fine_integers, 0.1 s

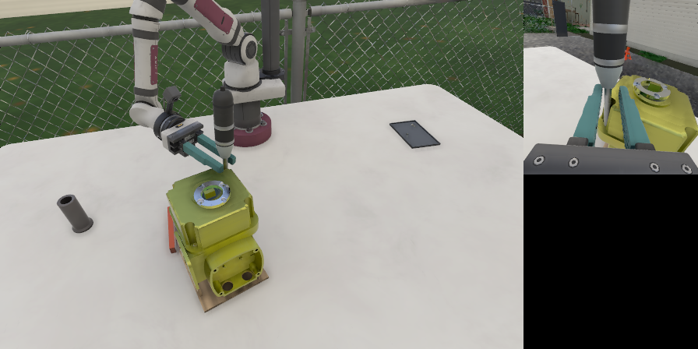R 409 -110 207, 78 61 -14, 62 -78 5, 23. Camera 866 -125 561, -74 15 -65, 22 97 -4
40896,-11023,20728,-19798,-7459,-17451,2345

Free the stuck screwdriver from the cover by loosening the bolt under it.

40900,-10983,20713,-20772,-6168,-18190,2345
